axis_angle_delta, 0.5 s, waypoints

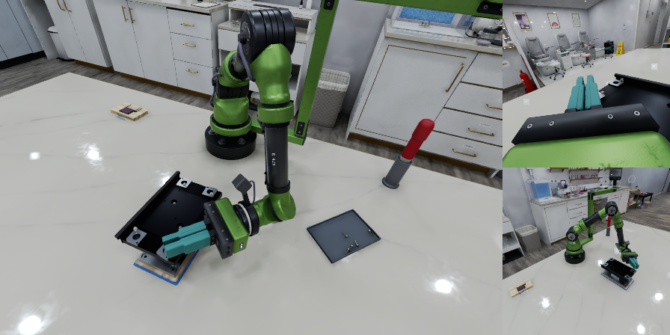R 446 107 119, 77 -63 5, -64 -77 4, 6. Camera 607 294 500, -70 -25 -67, -38 92 6

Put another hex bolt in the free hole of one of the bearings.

position: 0.0 0.0 -0.3; rotation: 0.12 0.98 -0.18 0.2; gripper: 0.0
